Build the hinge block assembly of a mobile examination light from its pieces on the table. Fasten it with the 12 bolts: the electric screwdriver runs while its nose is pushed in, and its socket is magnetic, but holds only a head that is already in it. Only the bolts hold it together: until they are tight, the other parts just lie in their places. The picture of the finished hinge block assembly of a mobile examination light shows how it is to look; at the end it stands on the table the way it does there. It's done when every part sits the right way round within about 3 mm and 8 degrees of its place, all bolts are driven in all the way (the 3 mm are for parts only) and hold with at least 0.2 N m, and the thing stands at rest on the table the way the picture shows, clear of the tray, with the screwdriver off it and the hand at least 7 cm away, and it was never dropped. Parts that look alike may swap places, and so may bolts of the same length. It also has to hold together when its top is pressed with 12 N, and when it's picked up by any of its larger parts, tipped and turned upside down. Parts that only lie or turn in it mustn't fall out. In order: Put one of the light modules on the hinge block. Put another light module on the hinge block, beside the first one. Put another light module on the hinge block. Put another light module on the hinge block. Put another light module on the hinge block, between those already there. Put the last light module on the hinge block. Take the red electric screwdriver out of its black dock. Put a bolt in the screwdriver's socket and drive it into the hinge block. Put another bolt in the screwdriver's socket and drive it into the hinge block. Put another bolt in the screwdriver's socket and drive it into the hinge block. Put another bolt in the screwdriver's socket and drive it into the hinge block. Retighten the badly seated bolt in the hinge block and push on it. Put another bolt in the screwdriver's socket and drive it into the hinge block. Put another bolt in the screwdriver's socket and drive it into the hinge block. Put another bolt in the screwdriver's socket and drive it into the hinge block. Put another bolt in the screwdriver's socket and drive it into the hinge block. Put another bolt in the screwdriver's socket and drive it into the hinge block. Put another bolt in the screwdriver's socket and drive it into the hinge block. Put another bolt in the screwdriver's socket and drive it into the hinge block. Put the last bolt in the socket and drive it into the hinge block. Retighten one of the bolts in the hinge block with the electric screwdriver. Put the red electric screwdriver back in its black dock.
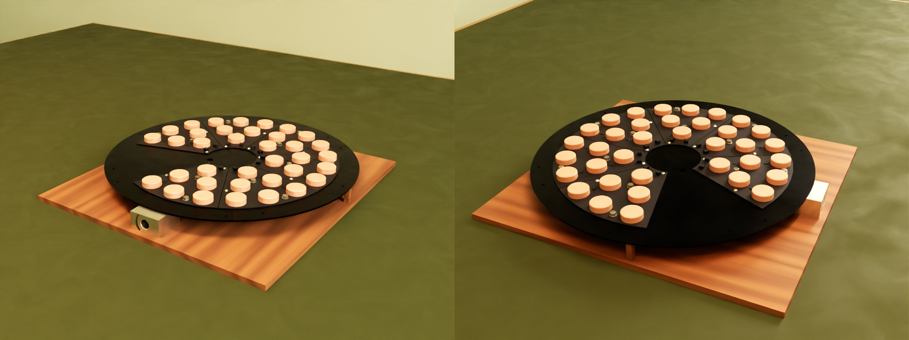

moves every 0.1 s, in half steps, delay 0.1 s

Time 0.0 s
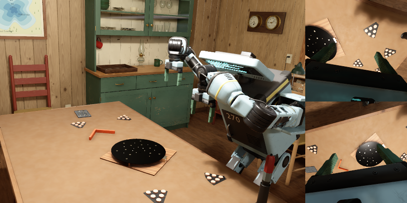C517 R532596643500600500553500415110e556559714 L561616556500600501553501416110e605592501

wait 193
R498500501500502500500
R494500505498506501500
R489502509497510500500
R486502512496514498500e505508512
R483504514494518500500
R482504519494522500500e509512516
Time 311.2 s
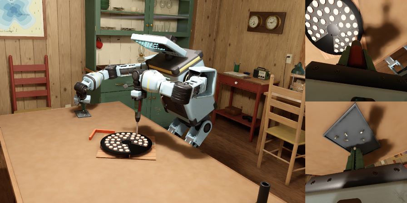C517 R381679742499590544400500499002e426610777 L484641639499600499546501589032e538595585

hold
hold
hold
hold
hold
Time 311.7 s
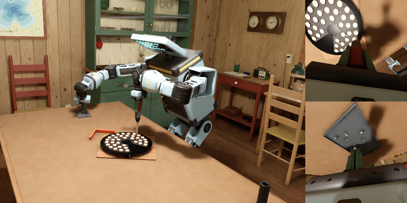C517 R381679742499590544400500499002e426610777 L484641639499600499546501589032e538595585

hold
hold
hold
hold
hold
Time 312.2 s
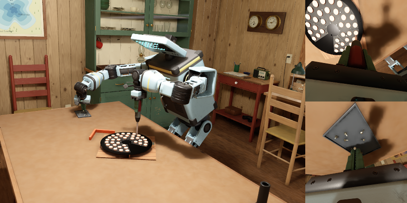C517 R381679742499590544400500499002e426610777 L484641639499600499546501589032e538595585

hold
hold
hold
hold
hold
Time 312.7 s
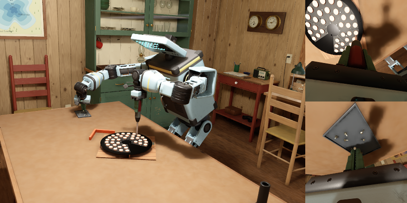C517 R381679742499590544400500499002e426610777 L484641639499600499546501589032e538595585

hold
hold
hold
hold
hold
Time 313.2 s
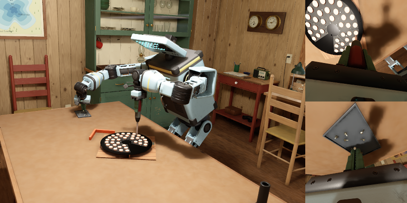C517 R381679742499590544400500499002e426610777 L484641639499600499546501589032e538595585

hold
hold
hold
hold
hold
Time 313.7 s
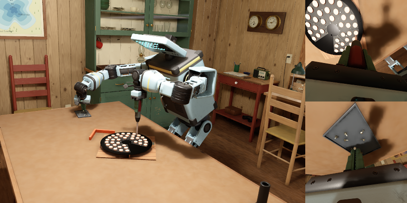C517 R381679742499590544400500499002e426610777 L484641639499600499546501589032e538595585

hold
hold
hold
hold
hold
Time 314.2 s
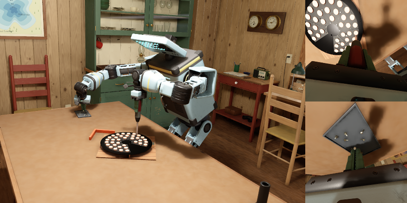C517 R381679742499590544400500499002e426610777 L484641639499600499546501589032e538595585

hold
hold
hold
hold
hold
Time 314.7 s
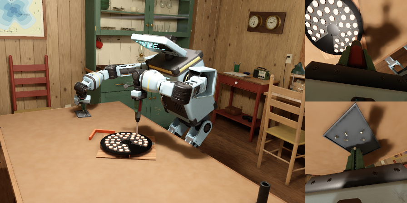C517 R381679742499590544400500499002e426610777 L484641639499600499546501589032e538595585

hold
hold
hold
hold
hold
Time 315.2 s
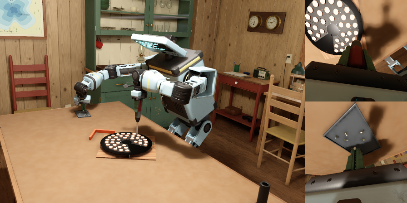C517 R381679742499590544400500499002e426610777 L484641639499600499546501589032e538595585

hold
hold
hold
hold
hold
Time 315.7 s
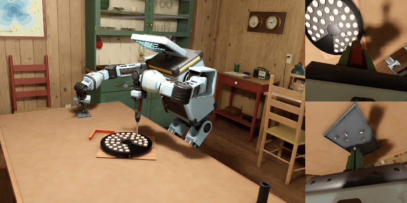C517 R381679742499590544400500499002e426610777 L484641639499600499546501589032e538595585

hold
hold
hold
hold
hold
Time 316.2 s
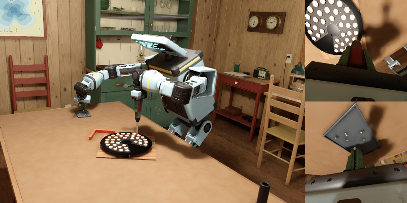C517 R381679742499590544400500499002e426610777 L484641639499600499546501589032e538595585

hold
hold
hold
hold
hold
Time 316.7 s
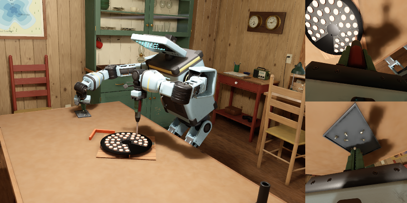C517 R381679742499590544400500499002e426610777 L484641639499600499546501589032e538595585

hold
hold
hold
hold
hold
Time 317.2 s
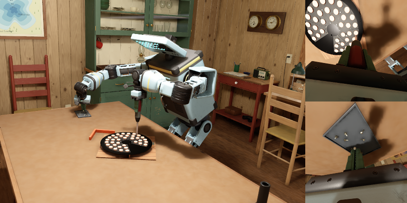C517 R381679742499590544400500499002e426610777 L484641639499600499546501589032e538595585

hold
hold
hold
hold
hold
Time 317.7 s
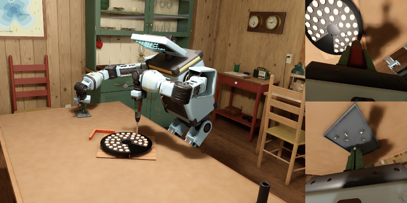C517 R381679742499590544400500499002e426610777 L484641639499600499546501589032e538595585

hold
hold
hold
hold
hold
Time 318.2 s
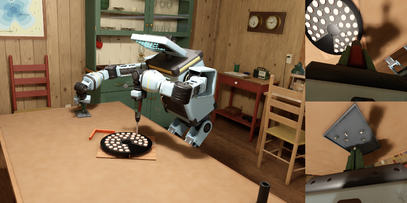C517 R381679742499590544400500499002e426610777 L484641639499600499546501589032e538595585

hold
hold
L502522499
L502520499
L500516500
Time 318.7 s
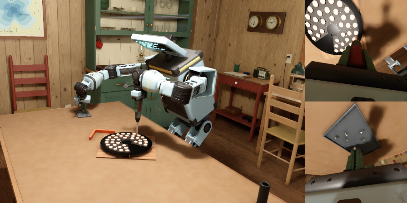C517 R381679742499590544400500499002e426610777 L484641639499600499546501589032e538595585

L500512500
L502506499
L502502499
L500498500
L500496500
